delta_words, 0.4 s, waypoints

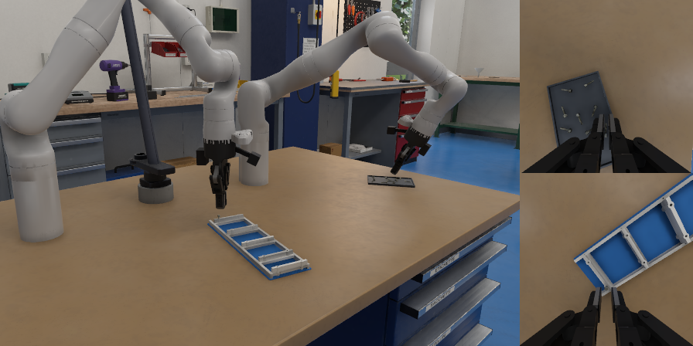R -91 332 995, 1 100 1, -11 1 -99, 14. L 469 362 1423, -38 90 22, 51 0 86, 6. Camera 408, 0 26 96, 100 -1 0

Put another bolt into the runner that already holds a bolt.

R up 1 L right 5 down 8 near 4 cw 1 open 2
